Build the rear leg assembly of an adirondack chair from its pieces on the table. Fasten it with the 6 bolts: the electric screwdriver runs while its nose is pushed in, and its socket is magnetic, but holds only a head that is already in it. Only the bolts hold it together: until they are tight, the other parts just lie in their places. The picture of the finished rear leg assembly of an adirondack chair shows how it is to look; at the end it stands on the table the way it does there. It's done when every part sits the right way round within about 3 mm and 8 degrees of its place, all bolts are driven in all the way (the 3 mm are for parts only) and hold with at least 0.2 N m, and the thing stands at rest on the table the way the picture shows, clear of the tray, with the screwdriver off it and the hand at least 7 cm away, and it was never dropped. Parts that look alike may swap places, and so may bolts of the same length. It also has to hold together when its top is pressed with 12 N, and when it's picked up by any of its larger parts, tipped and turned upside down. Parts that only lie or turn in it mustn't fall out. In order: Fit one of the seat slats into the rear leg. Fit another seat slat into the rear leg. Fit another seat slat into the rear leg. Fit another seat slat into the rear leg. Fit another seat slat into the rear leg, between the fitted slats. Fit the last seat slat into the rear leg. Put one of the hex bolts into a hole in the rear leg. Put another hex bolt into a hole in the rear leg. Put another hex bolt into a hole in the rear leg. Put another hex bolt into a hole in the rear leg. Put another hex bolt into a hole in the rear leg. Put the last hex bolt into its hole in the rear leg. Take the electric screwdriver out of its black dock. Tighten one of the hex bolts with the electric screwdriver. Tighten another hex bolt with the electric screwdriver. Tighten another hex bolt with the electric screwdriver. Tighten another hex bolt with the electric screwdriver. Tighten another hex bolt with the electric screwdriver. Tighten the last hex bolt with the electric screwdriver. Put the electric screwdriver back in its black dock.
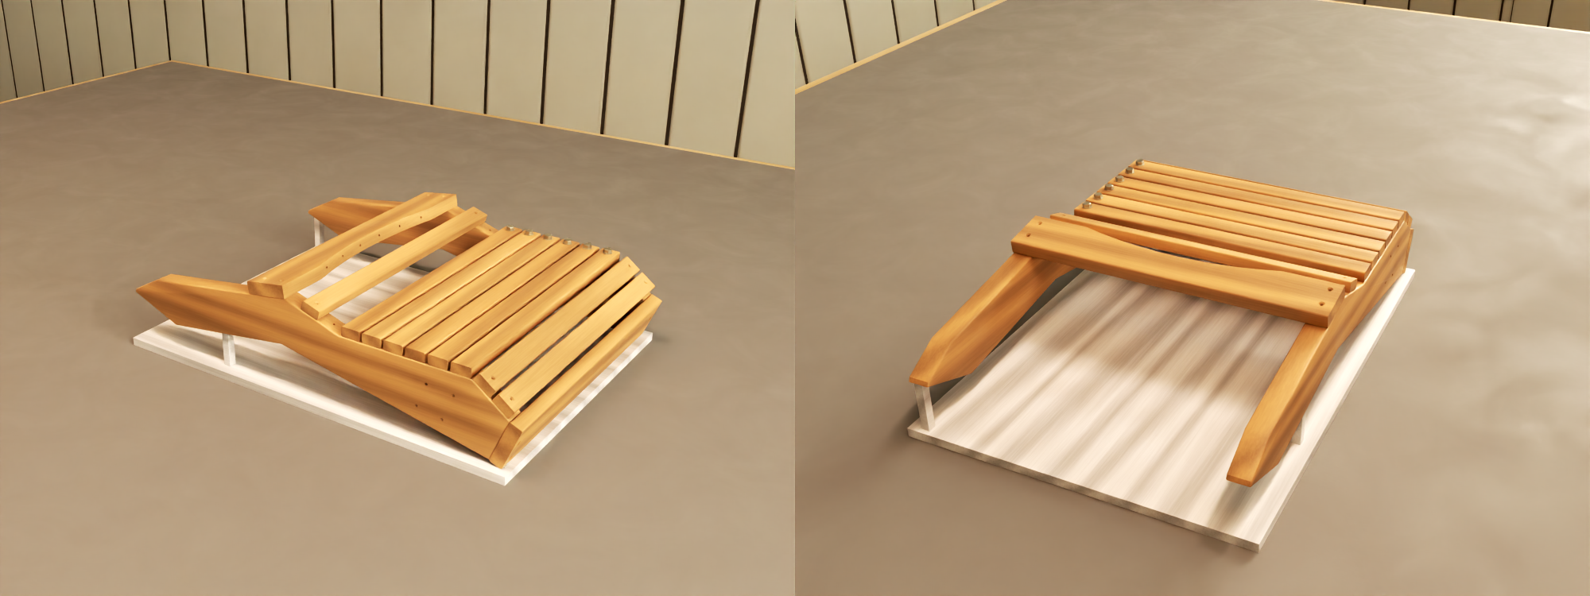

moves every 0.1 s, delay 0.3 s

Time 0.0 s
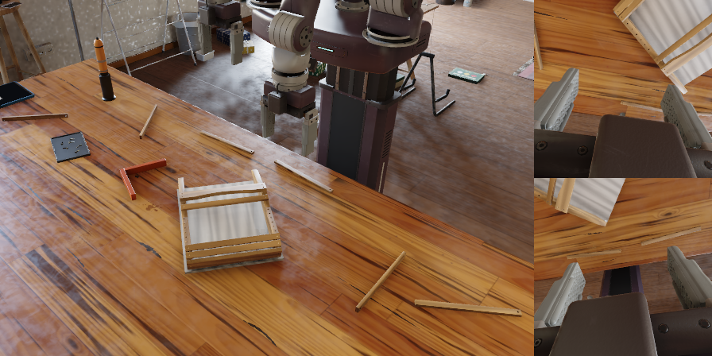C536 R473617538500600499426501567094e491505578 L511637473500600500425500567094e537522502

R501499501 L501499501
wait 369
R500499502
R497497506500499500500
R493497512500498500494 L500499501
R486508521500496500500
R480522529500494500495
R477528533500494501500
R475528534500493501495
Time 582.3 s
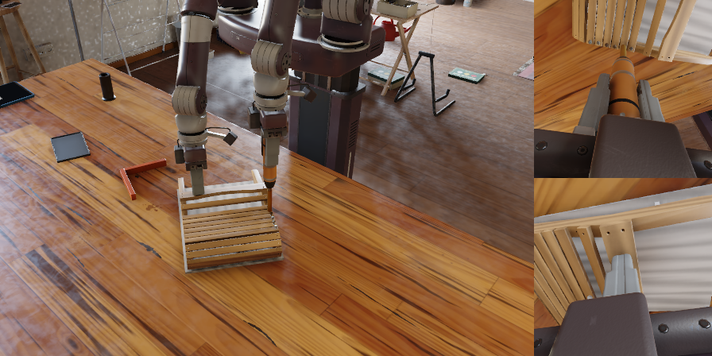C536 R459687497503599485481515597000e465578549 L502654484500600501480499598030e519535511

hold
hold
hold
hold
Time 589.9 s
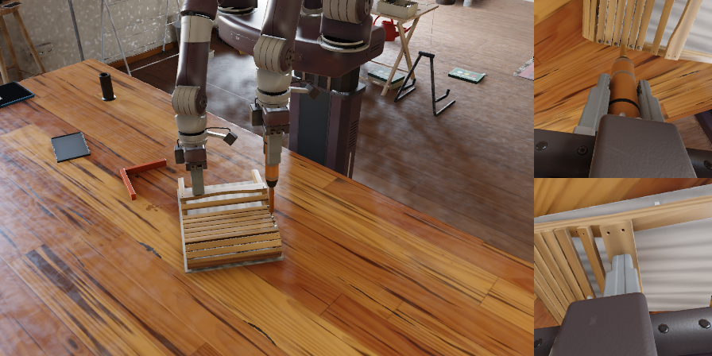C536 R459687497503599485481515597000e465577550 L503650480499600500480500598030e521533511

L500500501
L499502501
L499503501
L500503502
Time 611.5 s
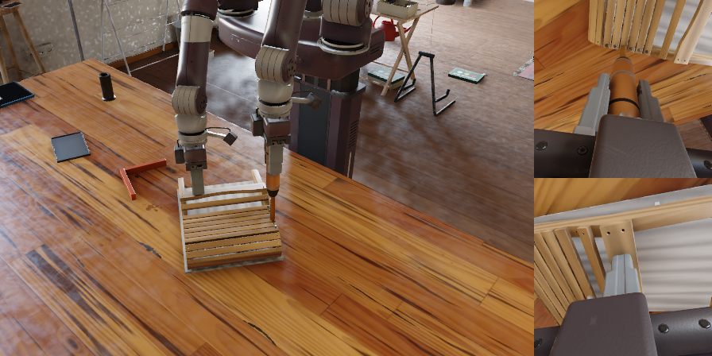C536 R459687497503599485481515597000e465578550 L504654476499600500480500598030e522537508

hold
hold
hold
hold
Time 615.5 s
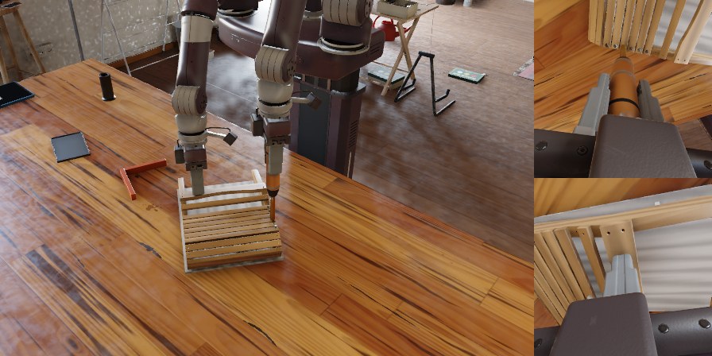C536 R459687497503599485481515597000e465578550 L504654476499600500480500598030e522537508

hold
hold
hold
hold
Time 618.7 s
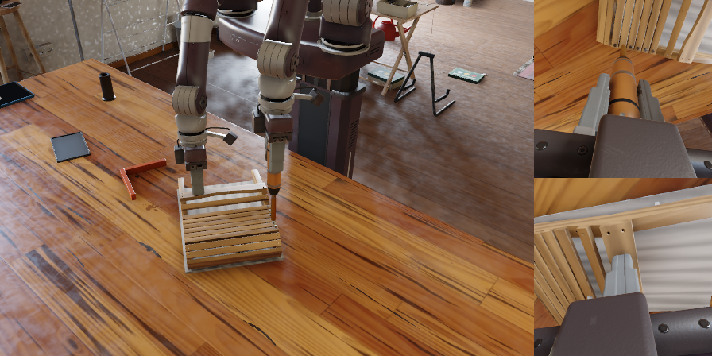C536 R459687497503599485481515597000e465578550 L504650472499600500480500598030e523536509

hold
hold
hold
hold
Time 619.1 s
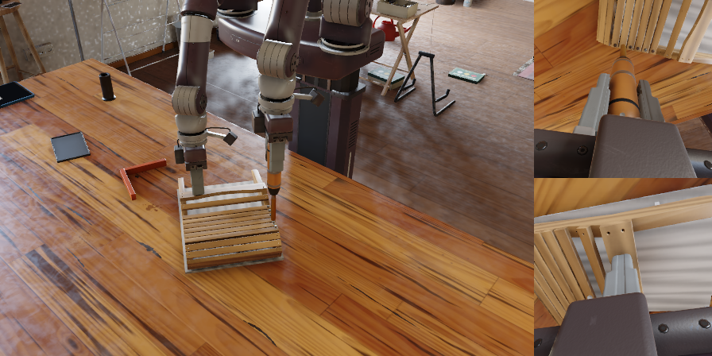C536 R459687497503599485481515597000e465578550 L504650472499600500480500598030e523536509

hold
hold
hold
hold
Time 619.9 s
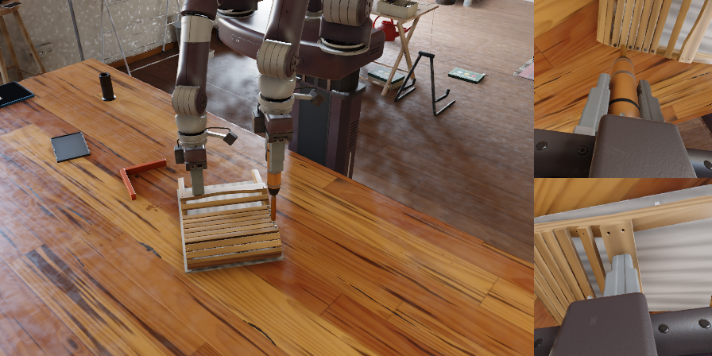C536 R459687497503599485481515597000e465578550 L504650472499600500480500598030e523536509

hold
hold
hold
hold
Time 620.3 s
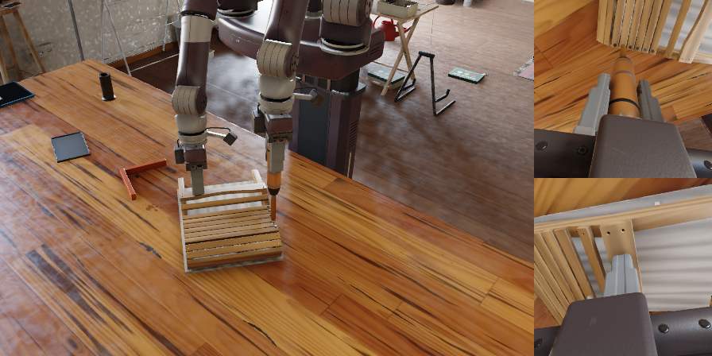C536 R459687497503599485481515597000e465578550 L504650472499600500480500598030e523536509

hold
hold
hold
hold
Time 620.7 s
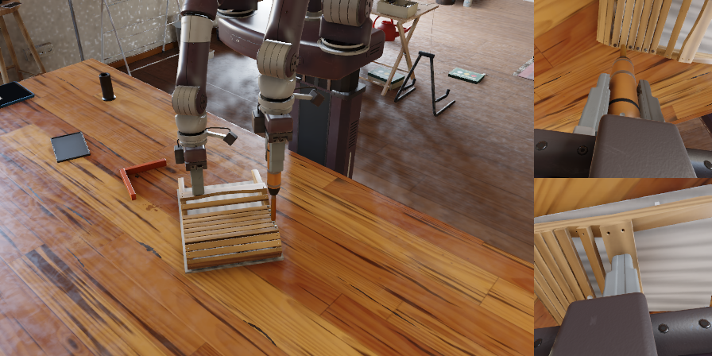C536 R459687497503599485481515597000e465578550 L504650472499600500480500598030e523536509

hold
hold
hold
hold
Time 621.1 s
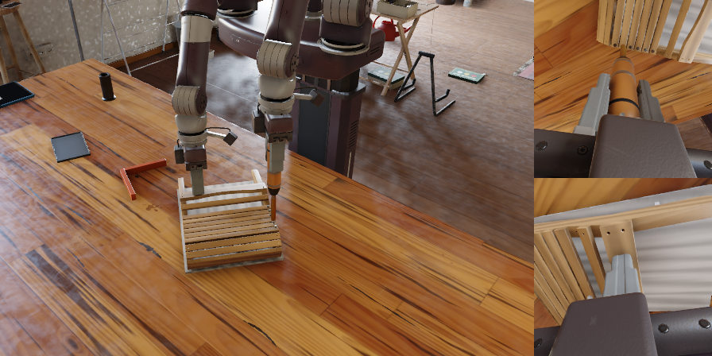C536 R459687497503599485481515597000e465578550 L504650472499600500480500598030e523536509

hold
hold
hold
hold
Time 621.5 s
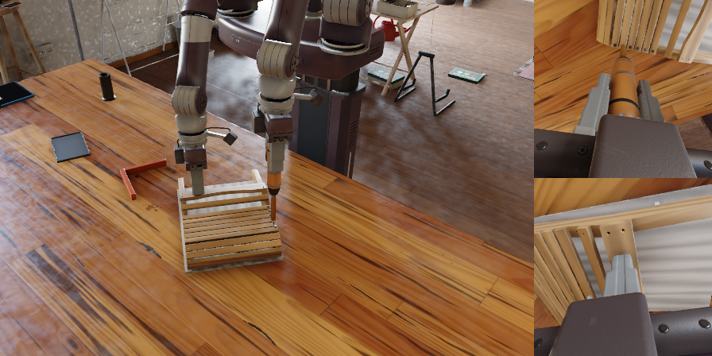C536 R459687497503599485481515597000e465578550 L504650472499600500480500598030e523536509

hold
hold
hold
hold
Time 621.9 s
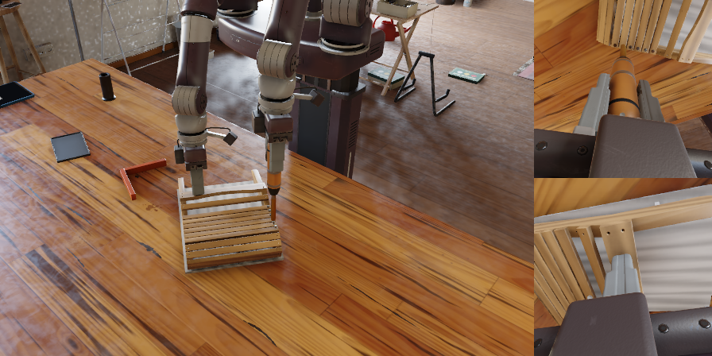C536 R459687497503599485481515597000e465578550 L504650472499600500480500598030e523536509

hold
hold
hold
hold
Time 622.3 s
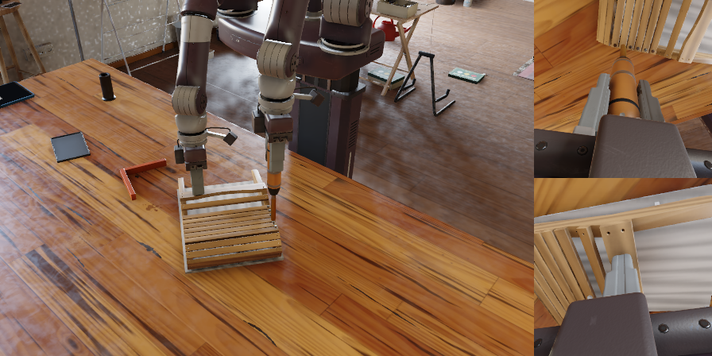C536 R459687497503599485481515597000e465578550 L504650472499600500480500598030e523536509

hold
hold
hold
L500500501
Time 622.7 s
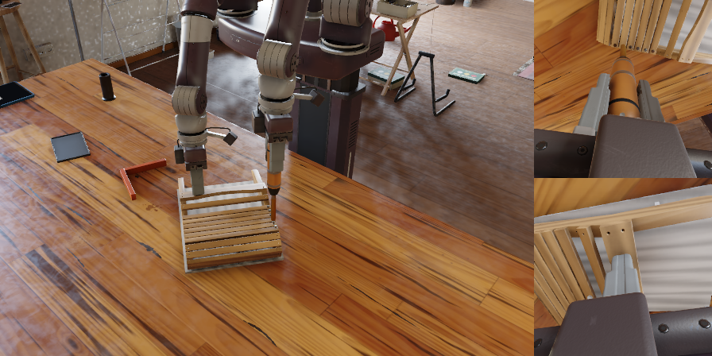C536 R459687497503599485481515597000e465578550 L504650472499600500480500598030e523536509

L501502500
L501503500
L500503501
L500503502
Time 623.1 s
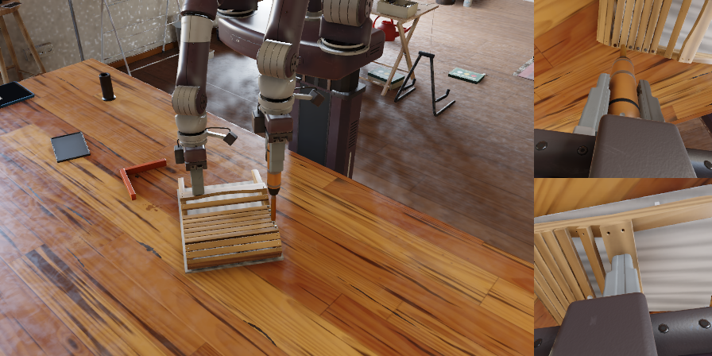C536 R459687497503599485481515597000e465578550 L504650472499600500480500598030e523536508

L500503501
hold
L501502499
L501502500
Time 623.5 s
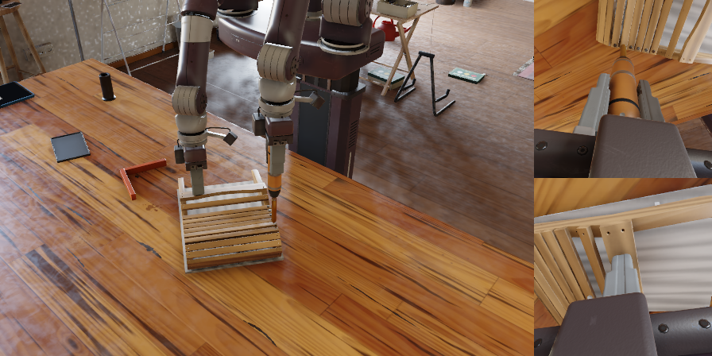C536 R459687497503599485481515597000e465578550 L505652472499600501480499598030e523537508

hold
L500502501
L500503501
hold
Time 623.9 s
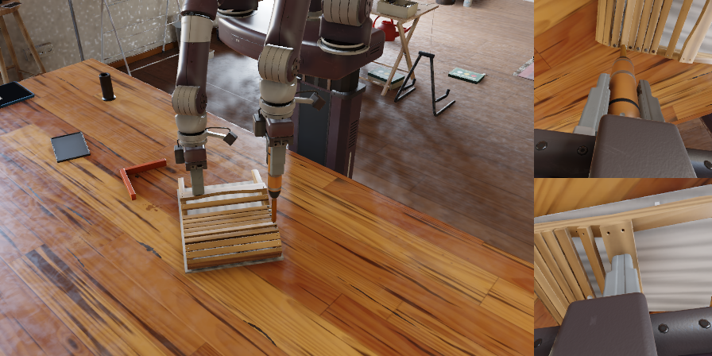C536 R459687497503599485481515597000e465578550 L505652472498600501481499598030e523537507

hold
hold
hold
hold
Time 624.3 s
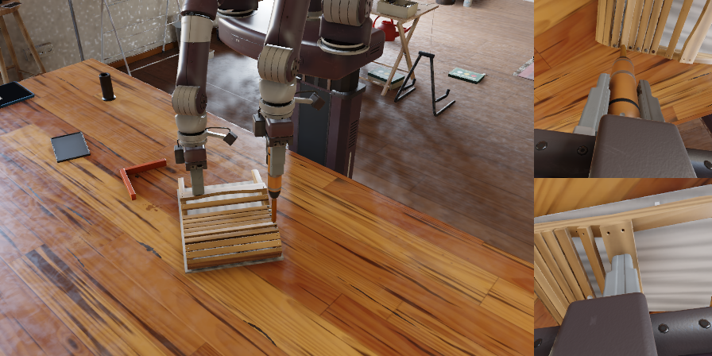C536 R459687497503599485481515597000e465578550 L505652472499600501481499598030e523537507

hold
hold
L500503500
hold
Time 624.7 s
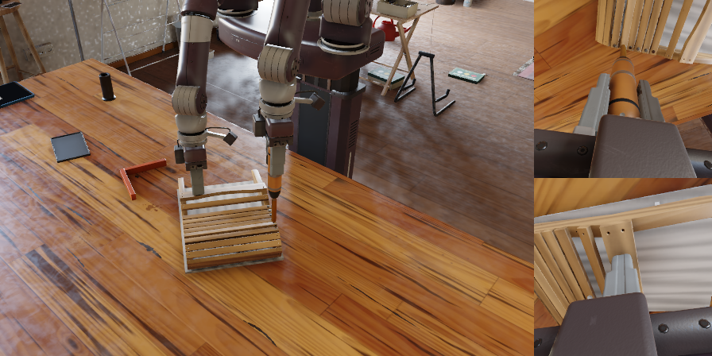C536 R459687497503599485481515597000e465578550 L505652472499600501481499598030e523537507

hold
hold
hold
Le501504503
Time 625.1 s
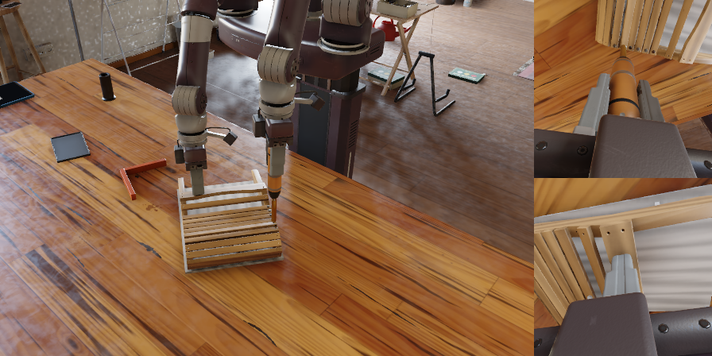C536 R459687497503599485481515597000e465578550 L505652472499600501481499598030e523538507

hold
L501502500
hold
hold
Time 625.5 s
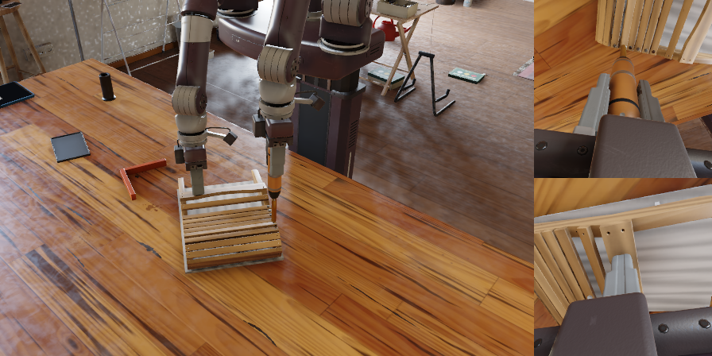C536 R459687497503599485481515597000e465578550 L504652472499600501481499598030e523538508

L501503501
hold
hold
L500502501
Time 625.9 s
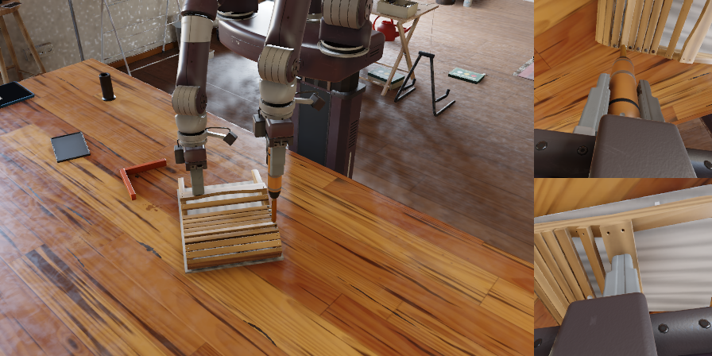C536 R459687497503599485481515597000e465578550 L505652472498600501481499598030e524538508

hold
L500503501
hold
L500503500
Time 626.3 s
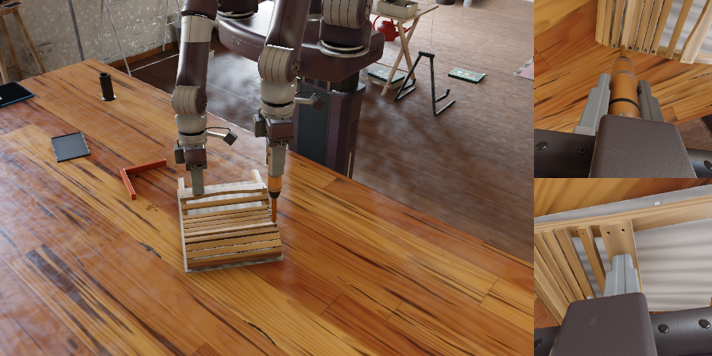C536 R459687497503599485481515597000e465578550 L505652472499600501480499598030e523538508

hold
hold
hold
hold
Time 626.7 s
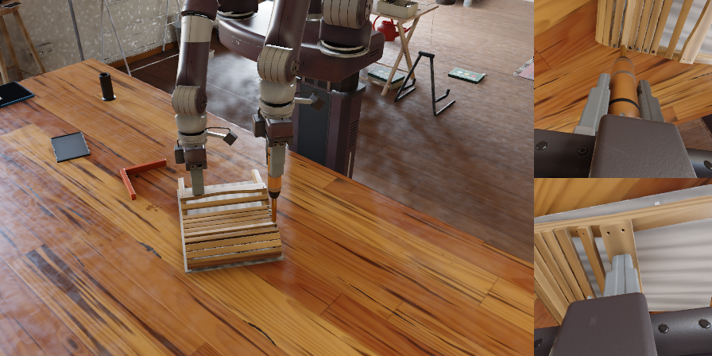C536 R459687497503599485481515597000e465578550 L504652472499600501481499598030e523538508

hold
hold
hold
hold
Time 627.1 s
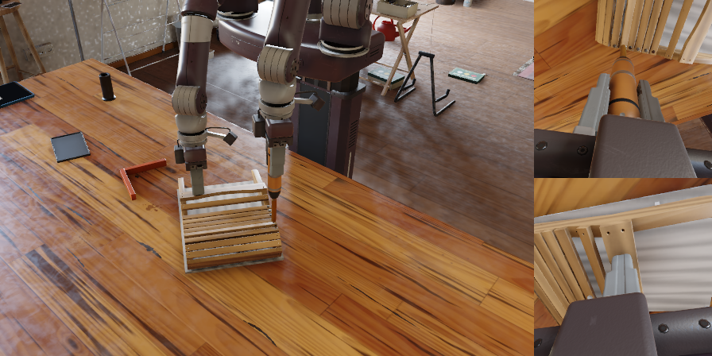C536 R459687497503599485481515597000e465578550 L504652472499600501480499598030e523538508

L501502501
L501500501
L501499501
L500498501
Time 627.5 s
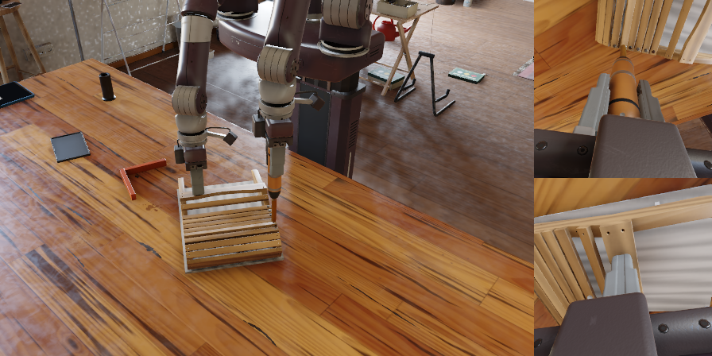C536 R459687497503599485481515597000e465578550 L505652472499600501481499598030e523538508

L500497501
L500497501
L499497501
L499497501
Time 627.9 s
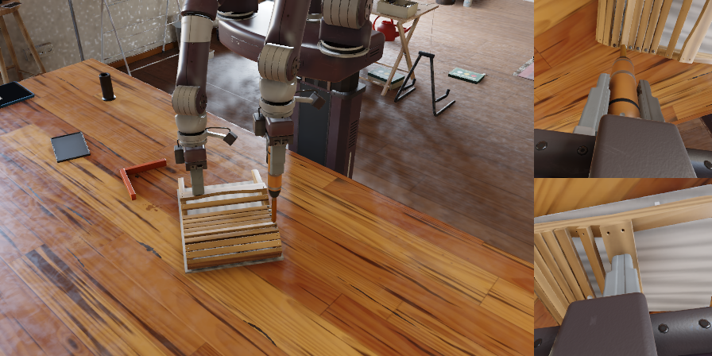C536 R459687497503599485481515597000e465578550 L505651472499600501480499598030e524537509

hold
hold
hold
hold
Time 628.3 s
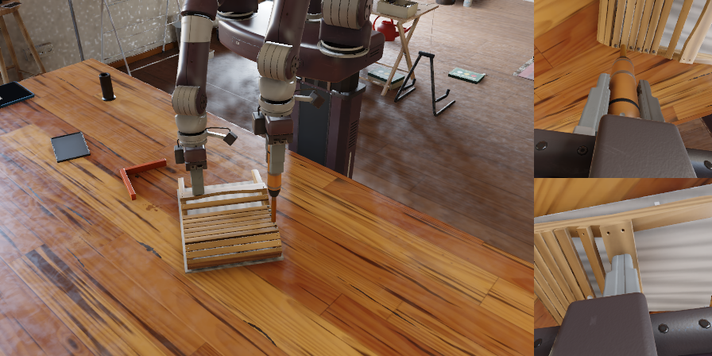C536 R459687497503599485481515597000e465578550 L504651472499600500480500598030e524537509

hold
hold
hold
hold
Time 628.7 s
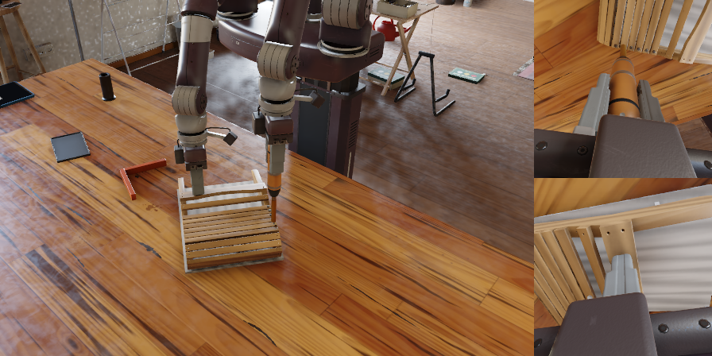C536 R459687497503599485481515597000e465578550 L504651472499600500480500598030e524537509

hold
hold
hold
hold
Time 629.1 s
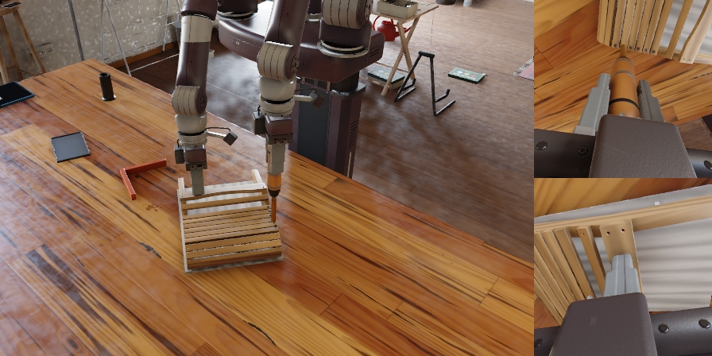C536 R459687497503599485481515597000e465578550 L504651472499600500480500598030e524537509

hold
hold
hold
hold
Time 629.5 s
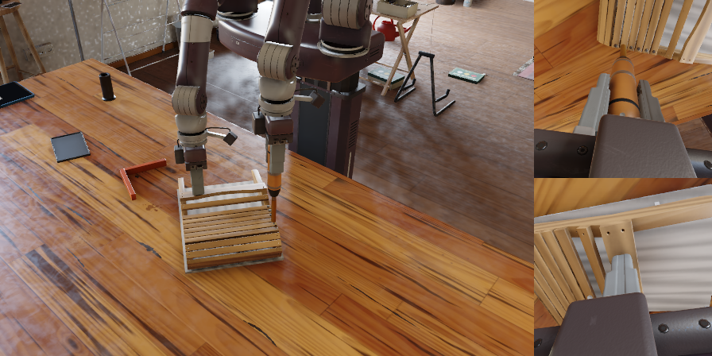C536 R459687497503599485481515597000e465578550 L504651472499600500480500598030e524537509

hold
hold
hold
hold
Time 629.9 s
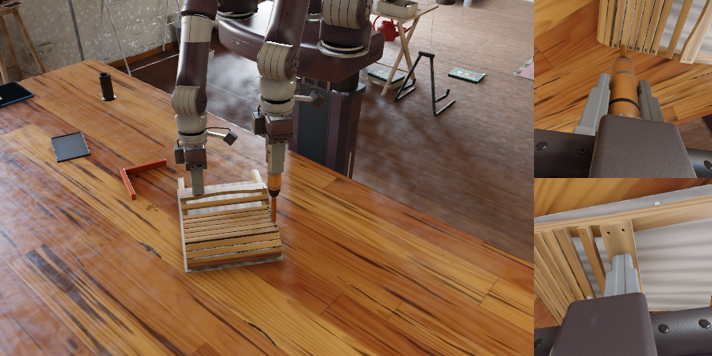C536 R459687497503599485481515597000e465578550 L504651472499600500480500598030e524537509

hold
hold
hold
hold
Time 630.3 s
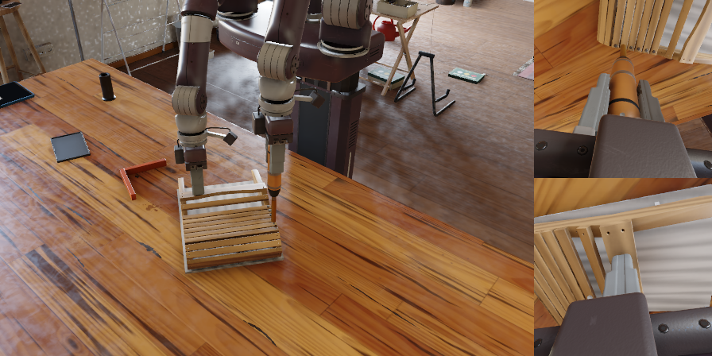C536 R459687497503599485481515597000e465578550 L504651472499600500480500598030e524537509

hold
hold
hold
hold
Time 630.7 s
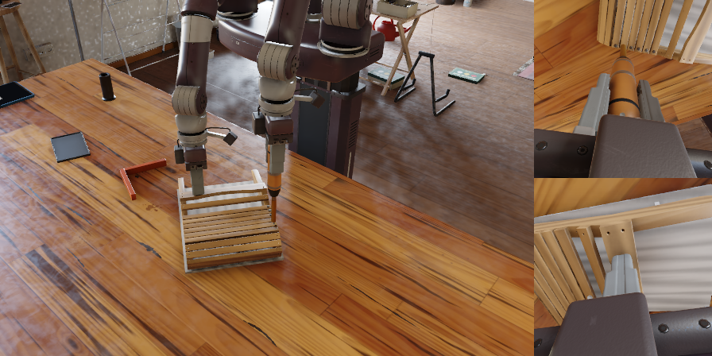C536 R459687497503599485481515597000e465578550 L504651472499600500480500598030e524537509

hold
hold
hold
hold
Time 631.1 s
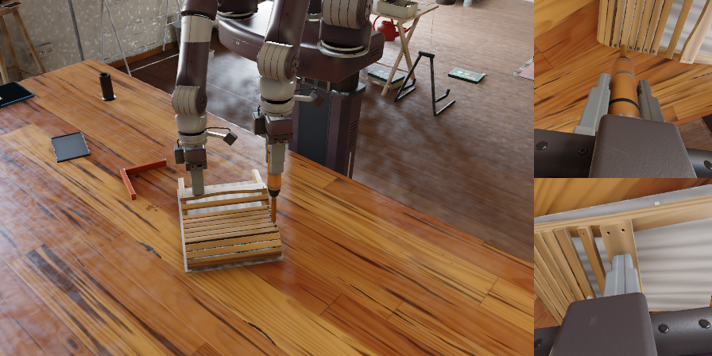C536 R459687497503599485481515597000e465578550 L504651472499600500480500598030e524537509

hold
hold
hold
hold
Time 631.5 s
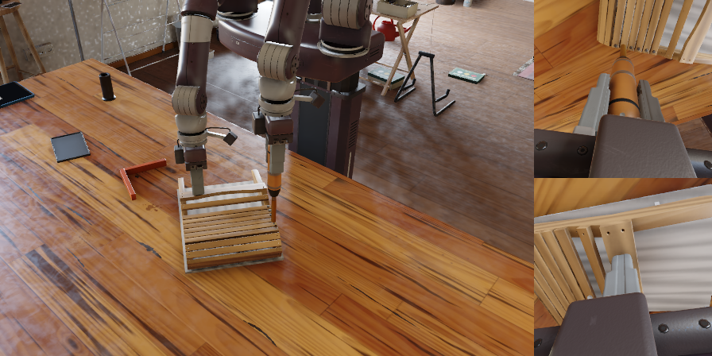C536 R459687497503599485481515597000e465578550 L504651472499600500480500598030e524537509

hold
hold
hold
hold
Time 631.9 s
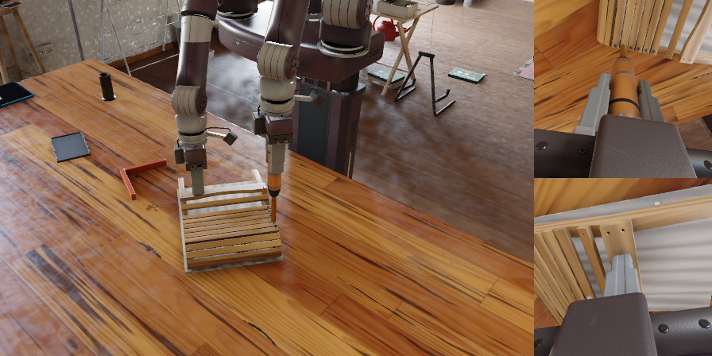C536 R459687497503599485481515597000e465578550 L504651472499600500480500598030e524537509

hold
hold
hold
hold
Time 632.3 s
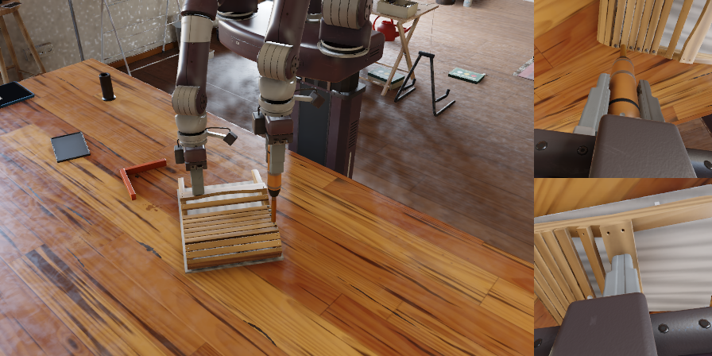C536 R459687497503599485481515597000e465578550 L504651472499600500480500598030e524537509

hold
hold
hold
hold
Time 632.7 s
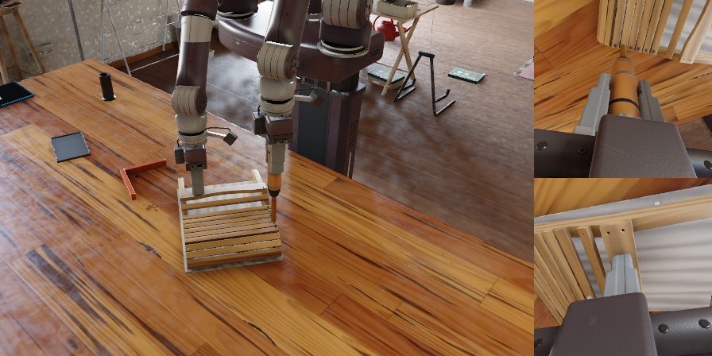C536 R459687497503599485481515597000e465578550 L504651472499600500480500598030e524537509

hold
hold
hold
hold
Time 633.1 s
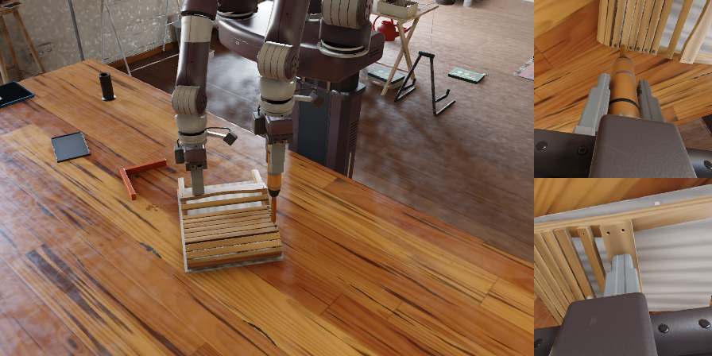C536 R459687497503599485481515597000e465578550 L504651472499600500480500598030e524537509

hold
hold
hold
hold
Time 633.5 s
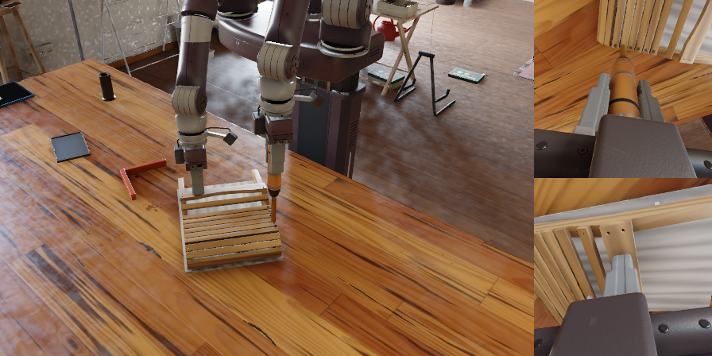C536 R459687497503599485481515597000e465578550 L504651472499600500480500598030e524537509

hold
hold
hold
hold
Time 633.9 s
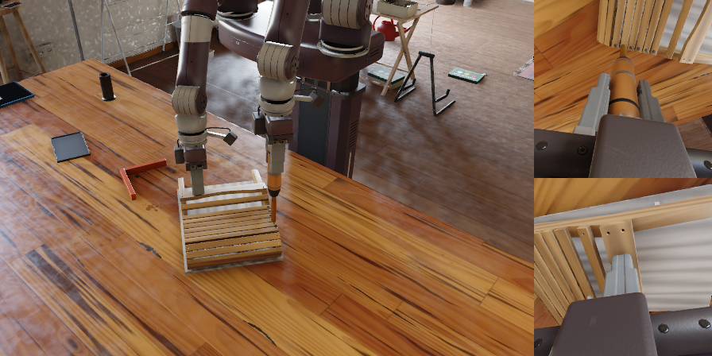C536 R459687497503599485481515597000e465578550 L504651472499600500480500598030e524537509

hold
hold
hold
hold
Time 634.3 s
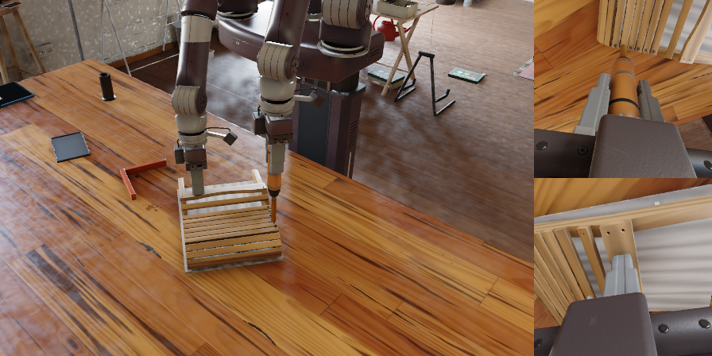C536 R459687497503599485481515597000e465578550 L504651472499600500480500598030e524537509

hold
hold
hold
hold
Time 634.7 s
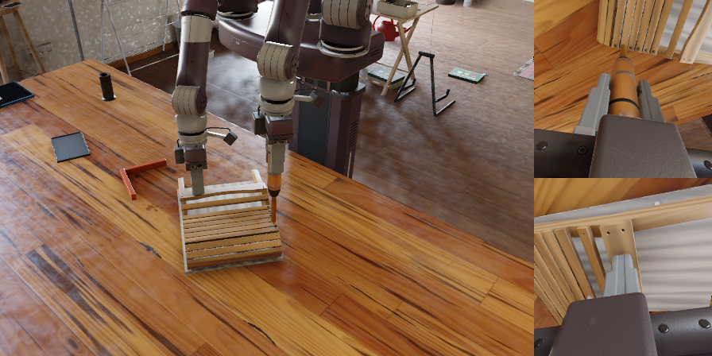C536 R459687497503599485481515597000e465578550 L504651472499600500480500598030e524537509

L500499502
L501501502
L501503501
L501504501
